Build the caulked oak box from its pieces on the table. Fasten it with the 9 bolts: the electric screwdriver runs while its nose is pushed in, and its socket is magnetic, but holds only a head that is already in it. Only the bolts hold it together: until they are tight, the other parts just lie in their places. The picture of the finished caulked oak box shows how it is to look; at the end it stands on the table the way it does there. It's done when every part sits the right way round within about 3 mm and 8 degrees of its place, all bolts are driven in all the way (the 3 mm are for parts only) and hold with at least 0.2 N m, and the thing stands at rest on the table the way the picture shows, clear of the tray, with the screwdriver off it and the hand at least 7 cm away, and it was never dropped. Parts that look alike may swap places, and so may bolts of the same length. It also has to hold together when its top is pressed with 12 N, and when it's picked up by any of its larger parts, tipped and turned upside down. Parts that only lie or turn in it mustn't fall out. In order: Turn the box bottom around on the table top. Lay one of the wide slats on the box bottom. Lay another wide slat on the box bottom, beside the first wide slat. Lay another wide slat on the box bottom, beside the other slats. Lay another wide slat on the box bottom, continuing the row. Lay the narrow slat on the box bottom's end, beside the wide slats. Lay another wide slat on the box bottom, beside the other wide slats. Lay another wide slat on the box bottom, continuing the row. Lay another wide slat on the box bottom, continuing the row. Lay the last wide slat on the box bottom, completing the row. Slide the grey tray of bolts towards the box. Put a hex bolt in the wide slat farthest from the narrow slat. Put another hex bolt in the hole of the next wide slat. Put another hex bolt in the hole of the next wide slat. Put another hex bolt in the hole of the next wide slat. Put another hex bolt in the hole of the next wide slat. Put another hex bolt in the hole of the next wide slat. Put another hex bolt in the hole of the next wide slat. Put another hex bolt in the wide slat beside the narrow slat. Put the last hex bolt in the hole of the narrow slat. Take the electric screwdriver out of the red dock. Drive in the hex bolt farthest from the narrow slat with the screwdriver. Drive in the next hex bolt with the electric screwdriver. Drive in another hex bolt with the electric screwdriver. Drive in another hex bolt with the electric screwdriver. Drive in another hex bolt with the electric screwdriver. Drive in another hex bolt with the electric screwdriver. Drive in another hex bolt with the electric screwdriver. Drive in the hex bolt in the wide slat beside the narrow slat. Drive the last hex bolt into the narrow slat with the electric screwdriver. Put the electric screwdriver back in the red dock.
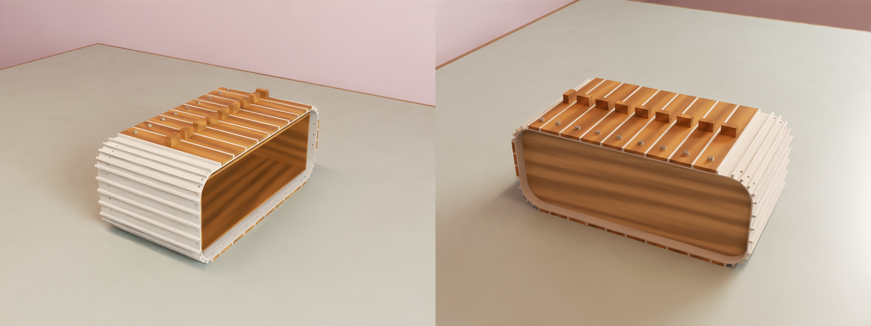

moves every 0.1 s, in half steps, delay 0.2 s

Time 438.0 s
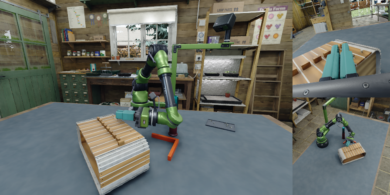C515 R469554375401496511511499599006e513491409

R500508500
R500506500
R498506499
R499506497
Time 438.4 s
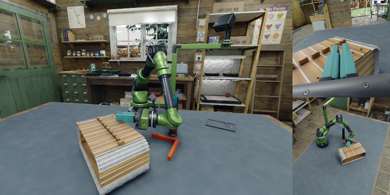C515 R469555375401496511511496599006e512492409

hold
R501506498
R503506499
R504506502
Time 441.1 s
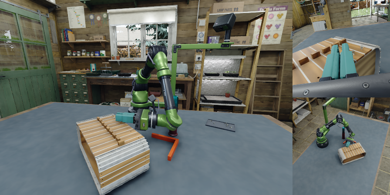C515 R469556375401495511511497599006e513493408

hold
hold
hold
hold
hold
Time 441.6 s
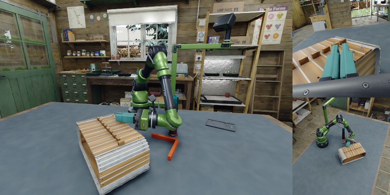C515 R469556375401495511511497599006e513493408

hold
hold
hold
hold
hold
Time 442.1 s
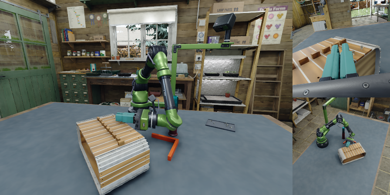C515 R469556375401495511511497599006e513493408

hold
hold
hold
hold
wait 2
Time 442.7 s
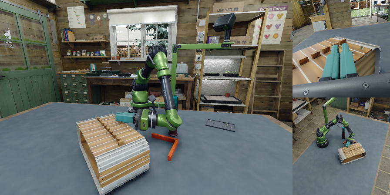C515 R469556375401495511511497599006e513493408

hold
hold
hold
hold
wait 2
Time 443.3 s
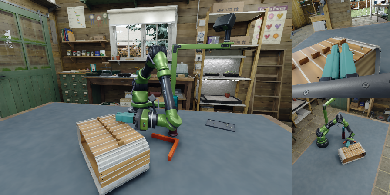C515 R469556375401495511511497599006e513493408

hold
hold
hold
hold
hold
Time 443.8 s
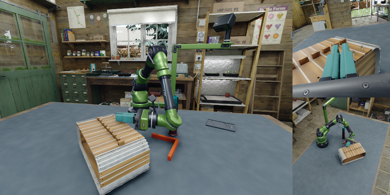C515 R469556375401495511511497599006e513493408

hold
hold
hold
hold
hold
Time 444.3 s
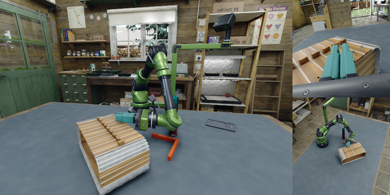C515 R469556375401495511511497599006e513493408

hold
hold
hold
hold
hold
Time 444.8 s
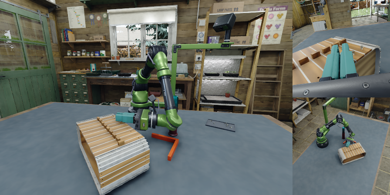C515 R469556375401495511511497599006e513493408

hold
hold
hold
hold
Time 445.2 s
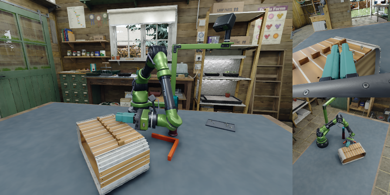C515 R469556375401495511511497599006e513493408

hold
hold
hold
hold
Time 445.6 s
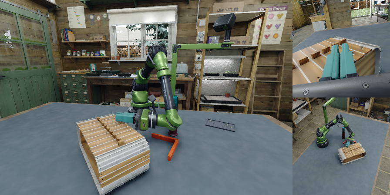C515 R469556375401495511511497599006e513493408

hold
hold
hold
hold
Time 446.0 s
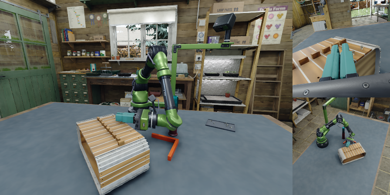C515 R469556375401495511511497599006e513493408

hold
hold
hold
hold
hold
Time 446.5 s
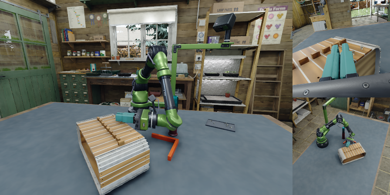C515 R469556375401495511511497599006e513493408

hold
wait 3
R503504504
R504504505
hold
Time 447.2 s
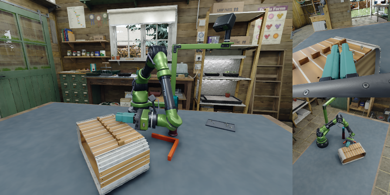C515 R469556375401495511511497599006e513493408

R504504502
R503504499
R503504499
hold
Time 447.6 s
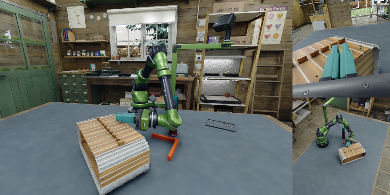C515 R469557376401496511511496599006e513493408

hold
hold
hold
hold
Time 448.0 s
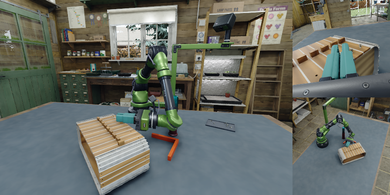C515 R469557376401496511511496599006e513493408

hold
hold
hold
hold
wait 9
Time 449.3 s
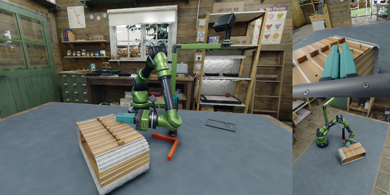C515 R469557376401496511511496599006e513493408

hold
hold
hold
hold
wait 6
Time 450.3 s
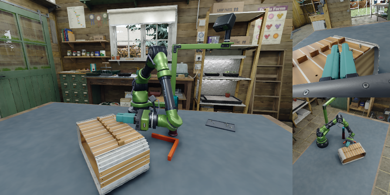C515 R469557376401496511511496599006e513493408

hold
hold
hold
hold
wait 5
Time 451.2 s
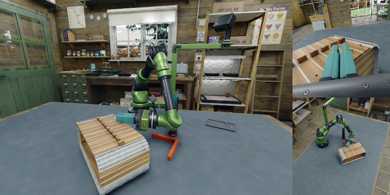C515 R469557376401496511511496599006e513493408

R503502499495500502500
R502502501494500504514
R503502499496500503506
hold
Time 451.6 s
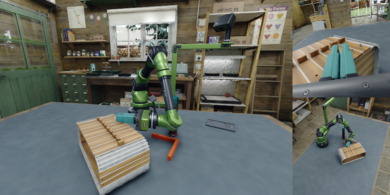C515 R469557376401495511511499599006e513494408

hold
R501502498
hold
hold
